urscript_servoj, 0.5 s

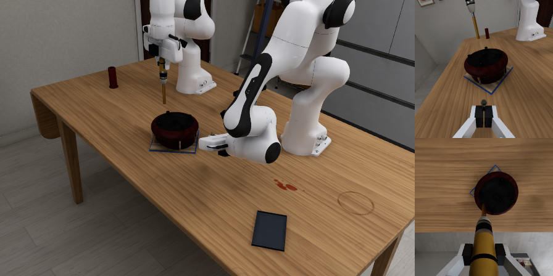R joints 22 -10 17 131 3 57 37, 441 -50 321, 3 0 -100, 0 100 0, 29. L joints -36 18 26 147 72 71 7, 439 243 133, 0 -96 -27, -98 6 -19, 2. Camera 1236 1090 859, -57 -63 -53, -75 66 3
servoj([0.3859, -0.1683, 0.2924, 2.2876, 0.0446, 1.0029, 0.6544]) # right
rq_move(162) # right
servoj([-0.6227, 0.3121, 0.4506, 2.5687, 1.2571, 1.2408, 0.1306]) # left
rq_move(250) # left

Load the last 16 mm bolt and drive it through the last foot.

servoj([0.3860, -0.1699, 0.2915, 2.2878, 0.0475, 1.0027, 0.6526]) # right
rq_move(254) # right
servoj([-0.6387, 0.3515, 0.4945, 2.5635, 1.3074, 1.2817, 0.3020]) # left
rq_move(254) # left
